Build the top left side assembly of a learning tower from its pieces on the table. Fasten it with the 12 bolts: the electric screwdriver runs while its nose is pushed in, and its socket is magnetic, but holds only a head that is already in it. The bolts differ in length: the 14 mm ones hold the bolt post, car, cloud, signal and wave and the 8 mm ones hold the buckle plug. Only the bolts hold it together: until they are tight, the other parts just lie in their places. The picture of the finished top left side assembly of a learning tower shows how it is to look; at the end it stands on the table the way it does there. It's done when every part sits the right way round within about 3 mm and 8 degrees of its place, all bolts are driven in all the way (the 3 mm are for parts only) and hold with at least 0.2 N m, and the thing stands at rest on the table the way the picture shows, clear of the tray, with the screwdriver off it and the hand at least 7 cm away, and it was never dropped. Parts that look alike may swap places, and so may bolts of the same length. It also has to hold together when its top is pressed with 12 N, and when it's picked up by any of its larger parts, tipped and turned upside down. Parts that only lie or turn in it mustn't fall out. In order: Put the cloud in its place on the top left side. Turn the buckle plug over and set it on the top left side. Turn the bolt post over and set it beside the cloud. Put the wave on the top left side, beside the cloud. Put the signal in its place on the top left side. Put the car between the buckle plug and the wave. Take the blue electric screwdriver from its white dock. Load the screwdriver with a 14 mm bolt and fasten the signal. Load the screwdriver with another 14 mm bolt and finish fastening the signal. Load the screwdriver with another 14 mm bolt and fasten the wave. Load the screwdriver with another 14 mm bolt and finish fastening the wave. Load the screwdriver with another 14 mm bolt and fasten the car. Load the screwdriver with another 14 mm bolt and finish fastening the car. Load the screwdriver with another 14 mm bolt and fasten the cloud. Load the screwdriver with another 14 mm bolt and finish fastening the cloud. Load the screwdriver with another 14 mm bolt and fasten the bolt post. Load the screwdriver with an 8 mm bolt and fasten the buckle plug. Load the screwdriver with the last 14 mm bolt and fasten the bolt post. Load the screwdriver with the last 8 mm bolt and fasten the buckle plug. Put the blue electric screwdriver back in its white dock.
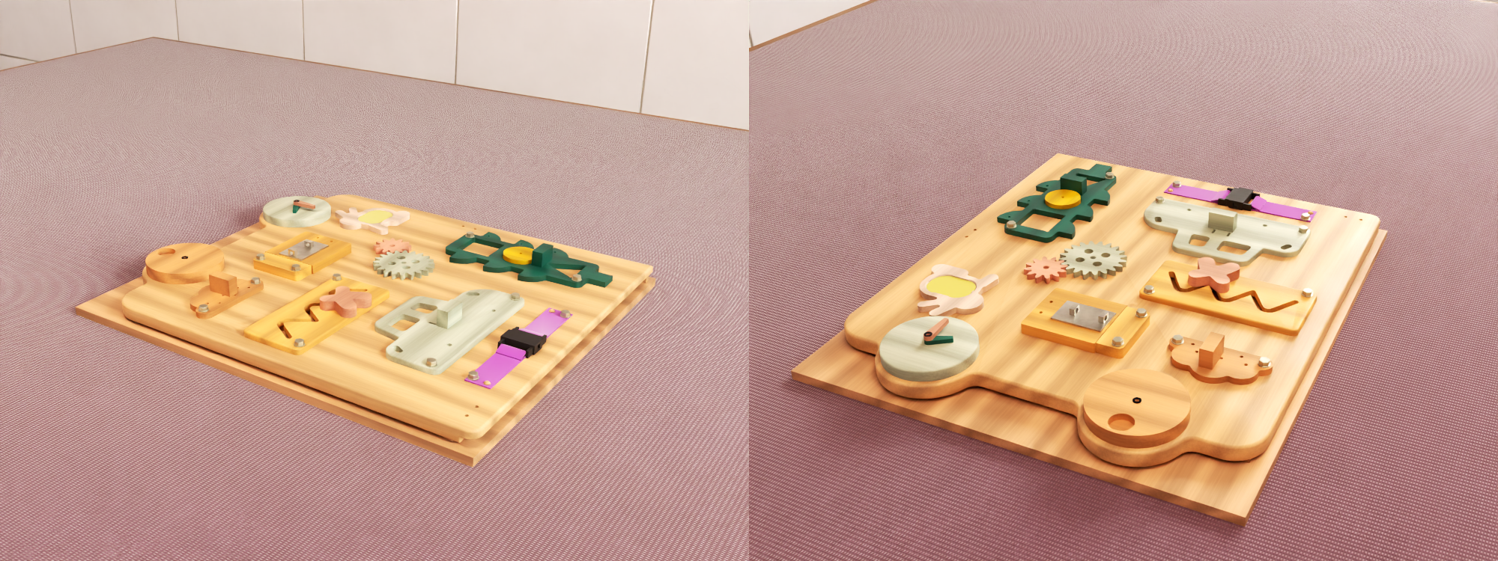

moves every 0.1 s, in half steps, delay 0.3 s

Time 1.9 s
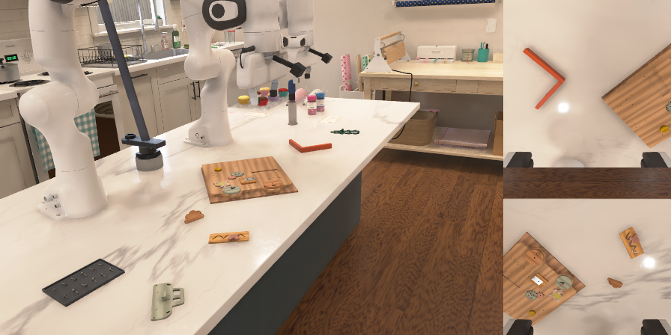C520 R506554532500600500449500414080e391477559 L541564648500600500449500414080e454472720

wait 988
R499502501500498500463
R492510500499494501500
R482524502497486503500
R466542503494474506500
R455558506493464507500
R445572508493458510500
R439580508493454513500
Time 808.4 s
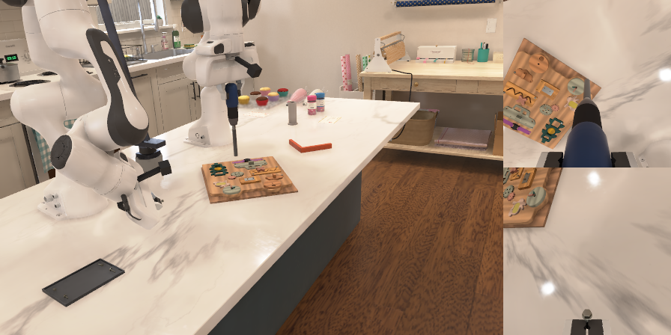C520 R438611511551566555540539417002e380478541 L482555553501600499430500429034e482492675

R576470565508484446500 L491496489
R572472564506488448500 L496498496
R566474561506490450500
R555480550506494462500
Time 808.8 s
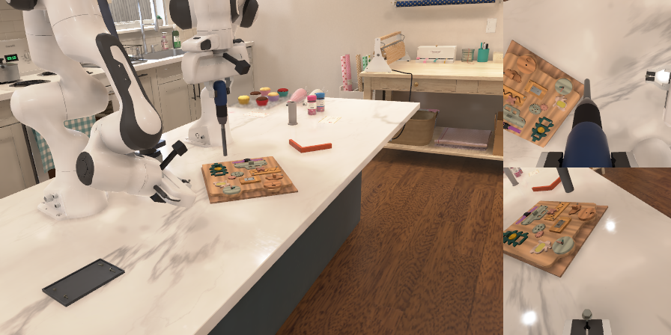C520 R455604525562541567564522427002e384479538 L477552546501600499430500429034e480497667

R540490536505496474500
R524496521501498487500
R513500510500500494500
hold
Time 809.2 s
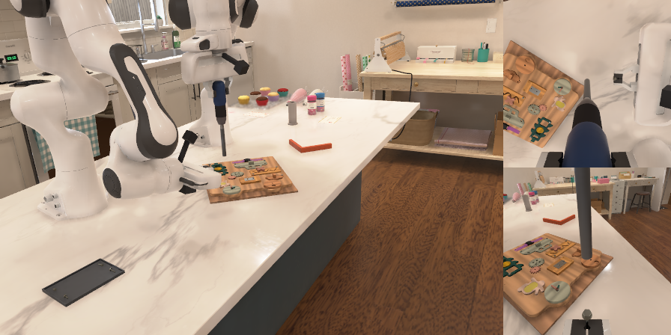C520 R467600537567518572573503432002e390483534 L476553546501600499430500429034e480498667

R500502503
hold
hold
hold
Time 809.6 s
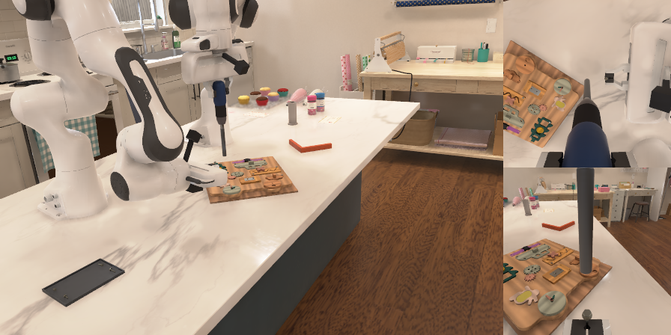C520 R470599539567515573574500432002e392484533 L476553546501600499430500429034e480498667

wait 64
R501500501
R506498506500498500500
R512498514500496500500
R520500522500494500500
R524500527500494500500
R522500524500494500500
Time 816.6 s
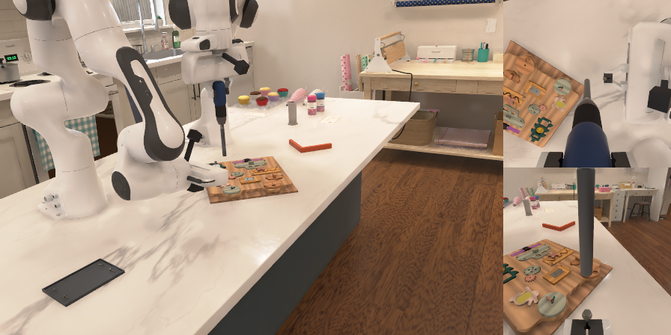C520 R471599540566515573574500433002e392484533 L476553546501600499430500429034e480498667

R516500518
R509498511
R506496506
R501494501
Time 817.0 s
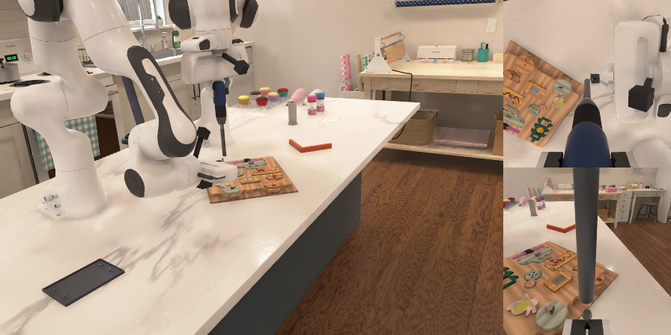C520 R475599545563515576577500436002e394485534 L476553546501600499430500429034e480498667

hold
R499496499
R500496500
R500496500
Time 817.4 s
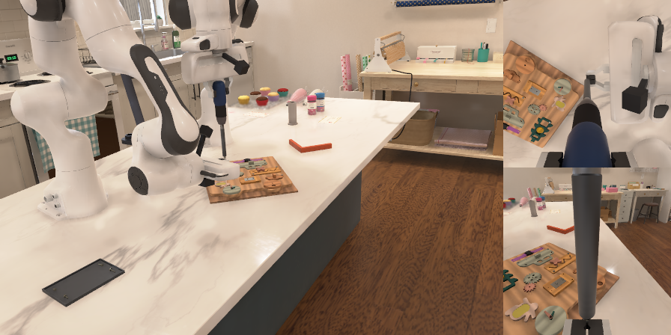C520 R476598546563515576577500436002e394485534 L476553546501600499430500429034e480498667

R500496500500498500500
R500498500500490500500
R500498500500490500500
R501498501500508500500
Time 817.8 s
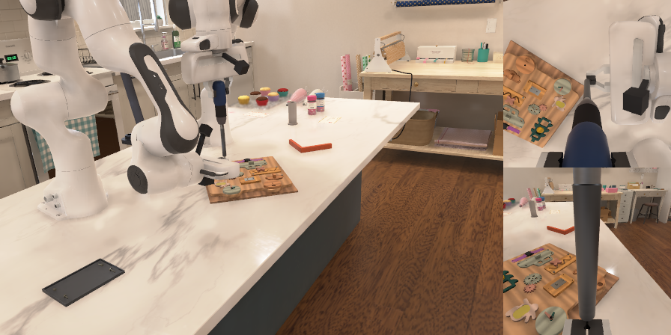C520 R476598546563515576577500436002e394484535 L476553546501600499430500429034e480498667

R501498501500522500500
R500498500500510500500
R499498499500494500500
R500496500500490500500
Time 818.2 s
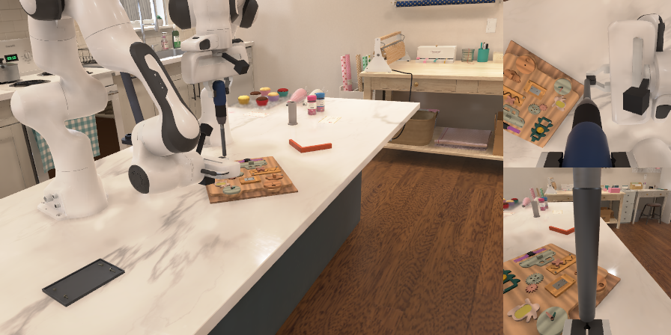C520 R476597546564515576577500436002e394485535 L476552546501600499430500429034e480498667

L501500499
R500498500
L500502500
hold
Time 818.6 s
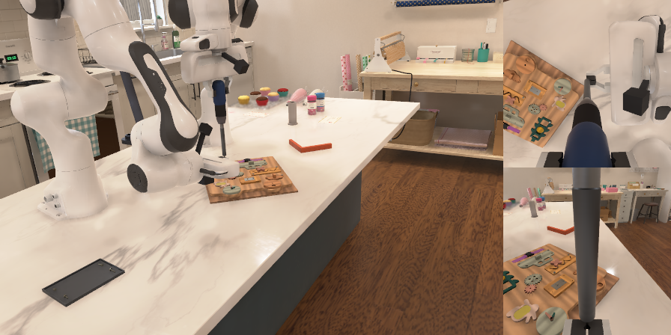C520 R476597546563515576577500437002e394484536 L476552546501600499430500429034e480498667

hold
hold
hold
hold
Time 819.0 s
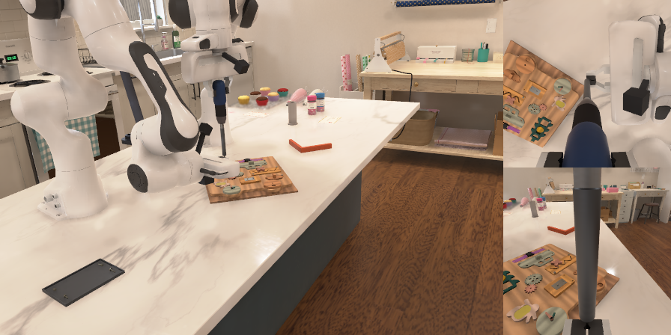C520 R476597546563515577577500437002e394484535 L476552546501600499430500429034e480498667

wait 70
R500500500500500500515
R500500500500500500511
hold
hold
hold
hold
R499502499
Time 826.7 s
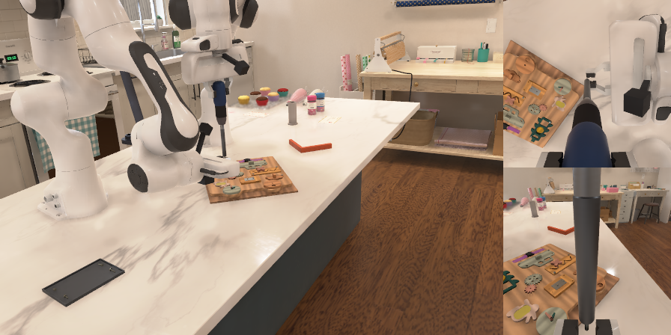C520 R476597546562515577577500437013e394484536 L476553546501600499430500429034e480498667

R494502494 L501498499
R488502486501500501496 L504498501
R477504472500502506500 L510498510
R465508458499502516500 L514500520
R452512443498504528500 L525510535
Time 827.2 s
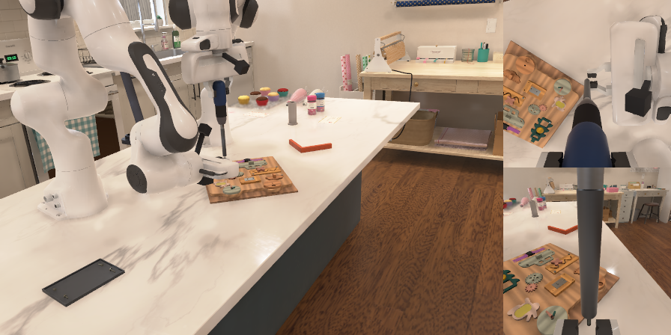C520 R475597545563515577577500437013e394484535 L477553546501600499430500429034e480498667

R444518432498508537500 L533518552e516468546
R438522423496512544500 L542526566501498501500
R434526422495514551500 L544534576501498501500
R432526418494516552500 L544538581
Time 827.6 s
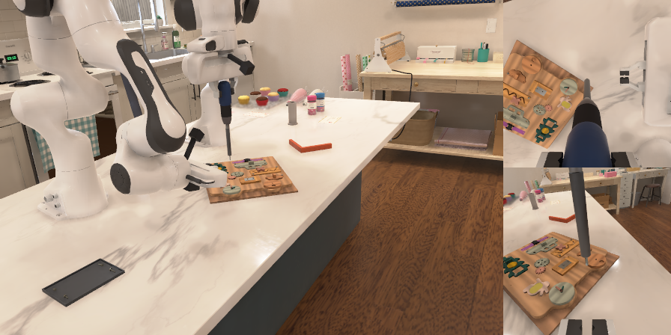C520 R467599535562525575575511435007e390483535 L481554552501600499429500429034e481494671

R432526418492518551500 L545540583500498500500
R432526418491520550500 L547542584501496499500
R434526419491522550500 L547542584
R434526416489524548500 L545540583503498500500
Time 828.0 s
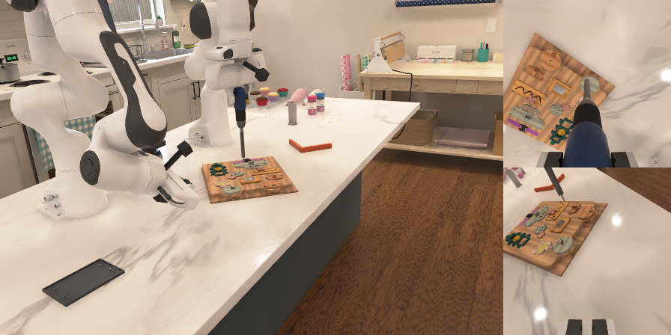C520 R453605518556549567558534426007e385480537 L490562568501600498430499429034e482486684

R434526416488526547500 L545540580
R434524416487530545500 L538544567500498500500
R432524418485532544500 L529544550
R432526418484532543500 L516538529501498499500
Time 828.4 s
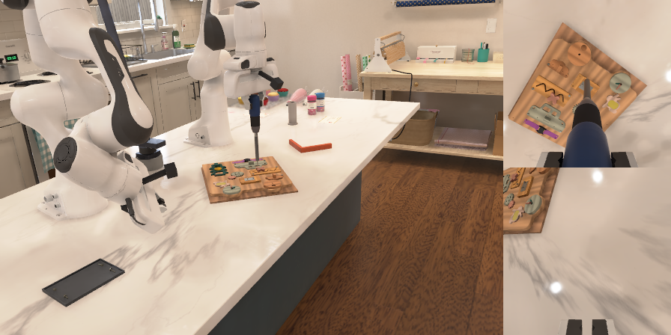C520 R438610500545570554530545416007e382479537 L500572585501600499431500427034e476479695

R434526419484534540500 L507530515
R434526419481534537500 L501522504
R432526418479536536500 L500512500
R431526416478538534500 L499504499
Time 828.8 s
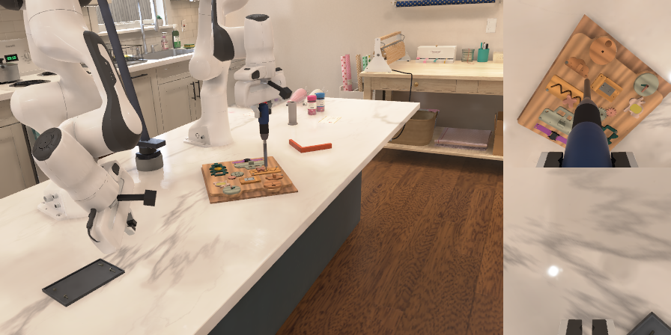C520 R423615483532587538495541409007e381480535 L505580595501600499432500426034e473477698

R432524418476538533500
R437524422476536530500
R444524429476532524500
R457522447482524519500
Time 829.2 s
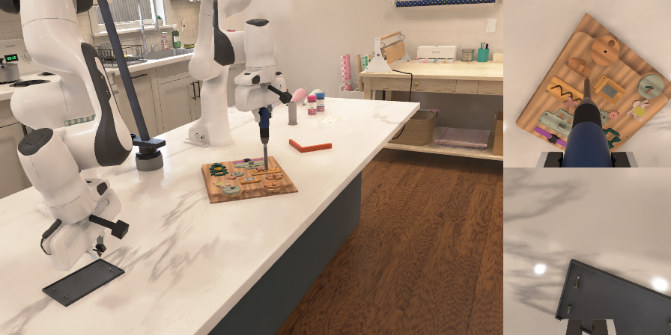C520 R409621465516597518461523411007e382482531 L505583595501600499432500426034e475478697

R473522465487518513500
R487518482
R496514493
hold
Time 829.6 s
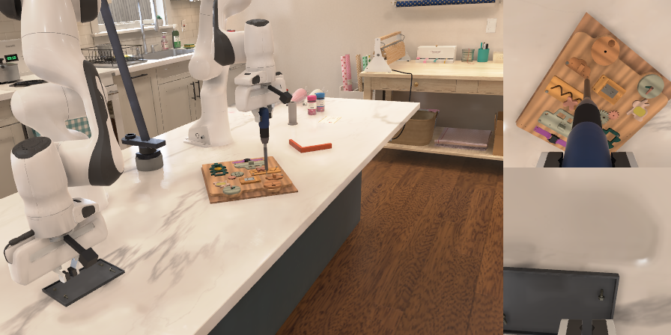C520 R398625452502600503440503420007e387487525 L505583595501600499432500426034e475478697

R500502500 L500498500
hold
hold
hold
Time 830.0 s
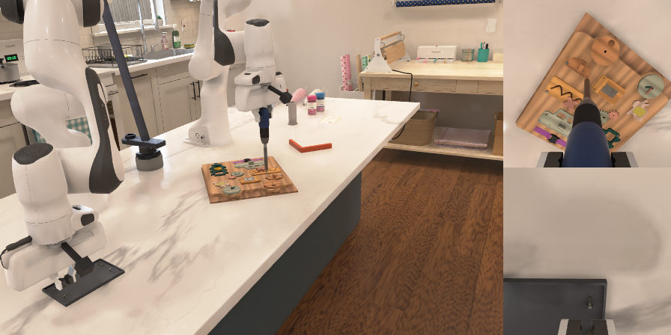C520 R397628450500600501439501421007e389489523 L505583595501600499432500426034e475478697

hold
hold
hold
hold
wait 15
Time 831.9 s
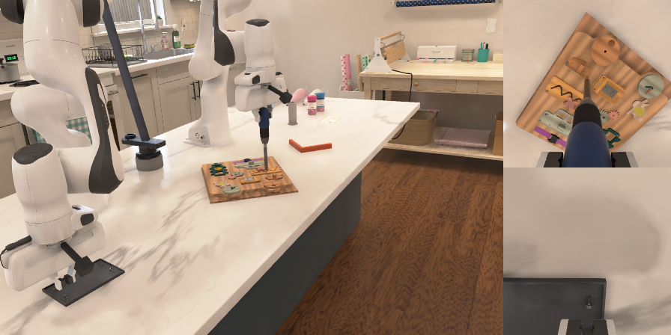C520 R397628450500600500439501421007e389489523 L505583595501600499432500426034e475478697

hold
hold
hold
hold
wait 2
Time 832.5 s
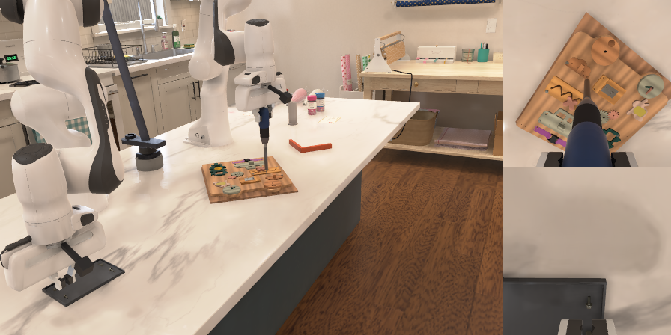C520 R397628450500600500439501421007e389489523 L505583595501600499432500426034e475478697

hold
hold
hold
hold
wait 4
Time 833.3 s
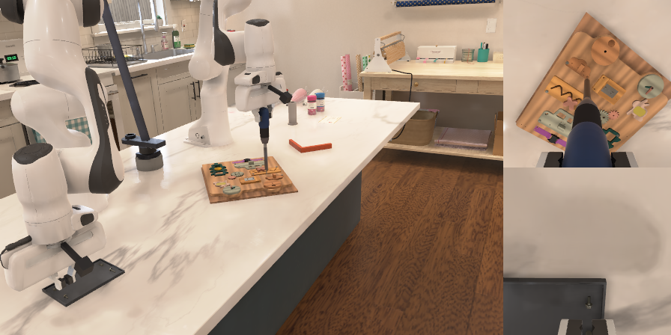C520 R397628450500600500439501421007e389489523 L505583595501600499432500426034e475478697

hold
hold
hold
hold
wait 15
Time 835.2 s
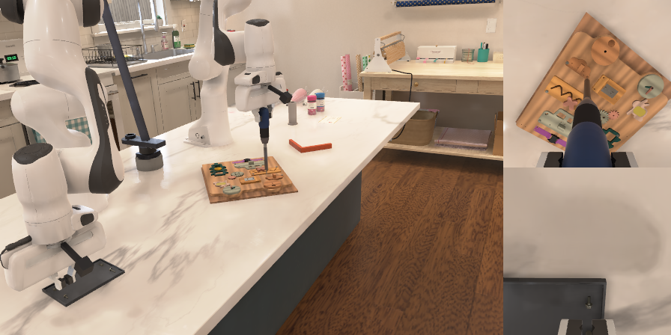C520 R397628450500600500439501421007e389489523 L505583595501600499432500426034e475478697

hold
hold
hold
hold
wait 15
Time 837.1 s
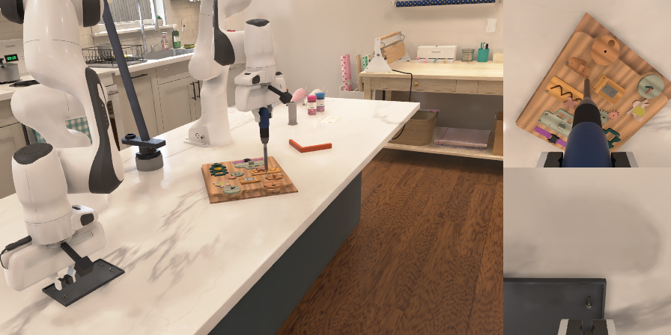C520 R397628450500600500439501421007e389489523 L505583595501600499432500426034e475478697

hold
hold
hold
hold
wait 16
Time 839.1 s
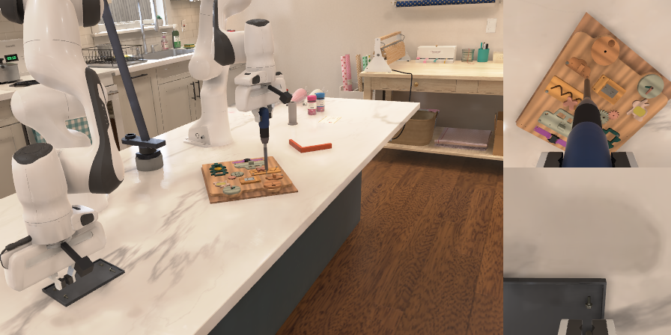C520 R397628450500600500439501421007e389489523 L505583595501600499432500426034e475478697

hold
hold
hold
hold
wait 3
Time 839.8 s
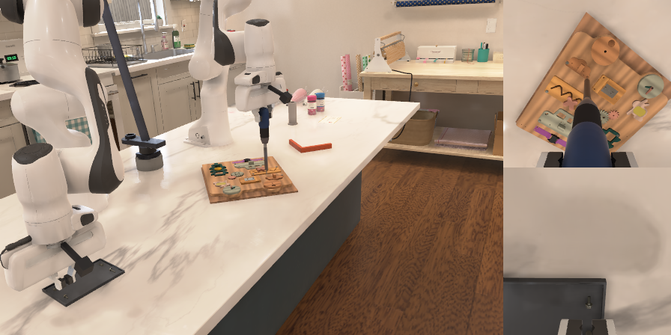C520 R397628450500600500439501421007e389489523 L505583595501600499432500426034e475478697

hold
hold
hold
hold
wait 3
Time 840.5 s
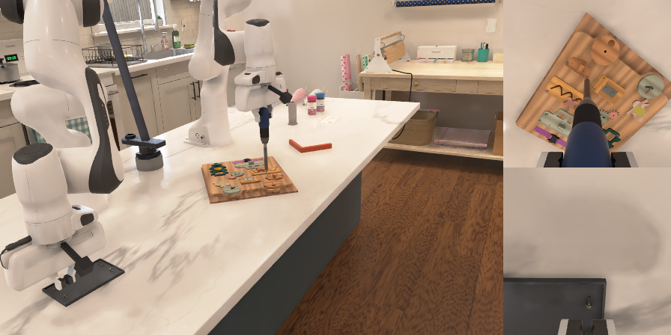C520 R397628450500600500439501421007e389489523 L505583595501600499432500426034e475478697

hold
hold
hold
hold
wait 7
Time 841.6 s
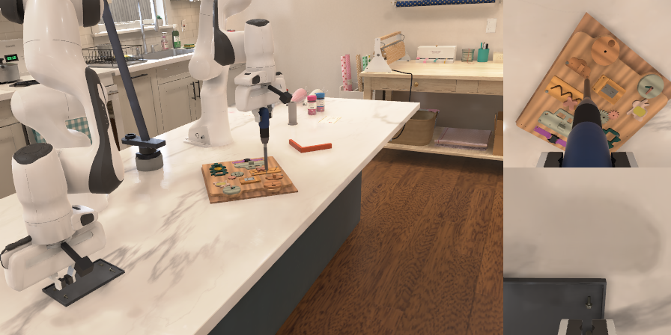C520 R397628450500600500439501421007e389489523 L505583595501600499432500426034e475478697

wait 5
R502498510 L500502500
R503496523 L500506500
R508494541 L499508499
R511494558 L499508499
R514494575 L500508500
R514492586 L501506501
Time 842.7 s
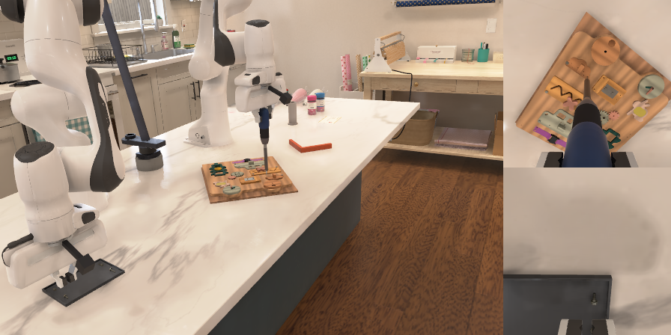C520 R397627453500600500439500421007e388488524 L505584595501600499432500426034e475478697

R514496586500500500500 L500504500
R513500579 L500502500
R508506561 L500502500
R505508541 L500502500
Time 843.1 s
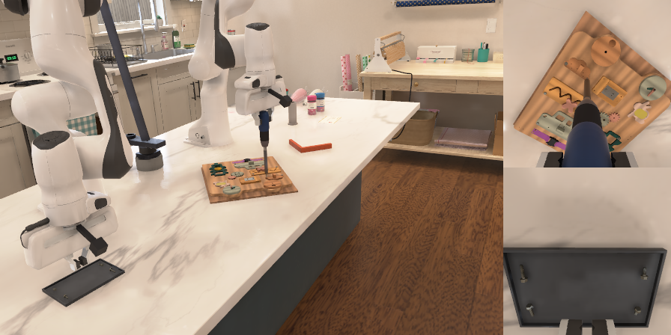C520 R399626468500600500438500421007e386483532 L505586595501600499432500426034e477479696

R502508521
R502508507
hold
hold
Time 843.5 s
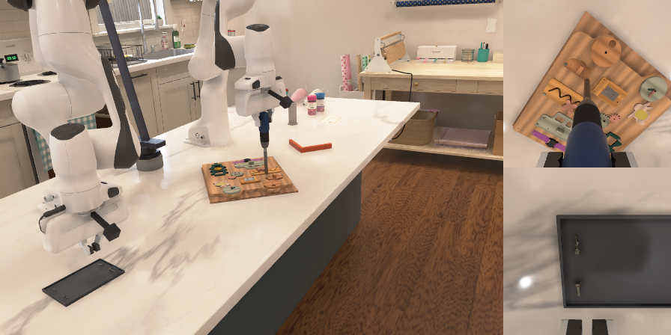C520 R401626481500600500438500421007e385480537 L505587595501600499432500426034e477479696

R500500500
hold
hold
hold
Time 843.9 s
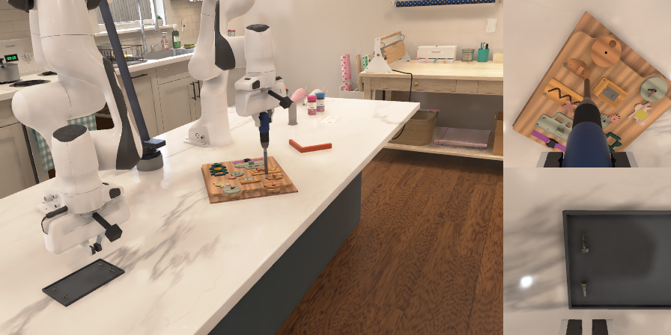C520 R402627482500600500439500421007e386481536 L505587595501600499432500426034e477479696

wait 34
R500504500501500499500 L500500500
R500512500507500496500 L500502500
R501524501511500491500 L500506500
R501532504515500487500 L500508500
R503528503514500488500 L500510500
R500520500508500494500 L499510499
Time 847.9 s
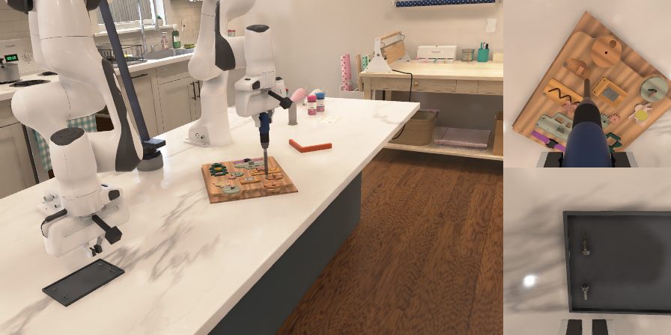C520 R402629482502600503439504421007e386481535 L505587595501600499432500426034e478479696

R500512500 L500510500
R500508500 L500508500
L499508501
R499502499500502500503 L499508501
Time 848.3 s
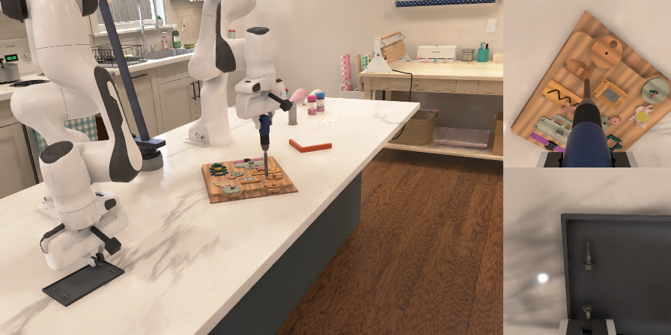C520 R402635483509599511439514422007e386485528 L505589595501600499432500426034e479480695

R497500497500502500503e504502501
R497500497500500500503
R499500499500500500496
R499500499 L499508501
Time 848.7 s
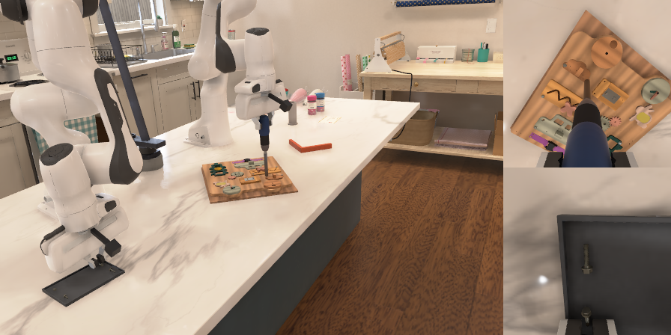C520 R402635482509599511439514422010e386486527 L505589595501600499432500426034e479480695

hold
R499500499499500501506
R500502500493500504500
R500502500487500510500
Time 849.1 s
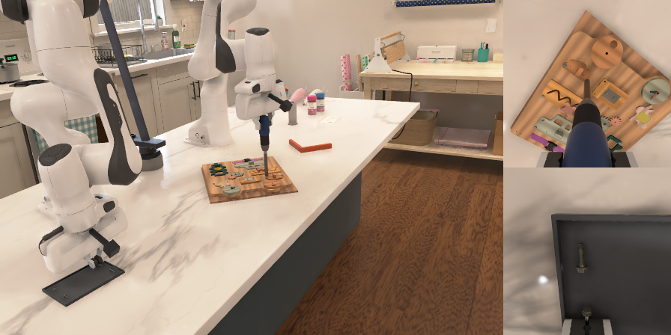C520 R401635482509599511439514422003e387486527 L505589595501600499432500426034e479480695

R500502500486500512500
R501502499487498510500 L501508501
R500502500490500507500
hold
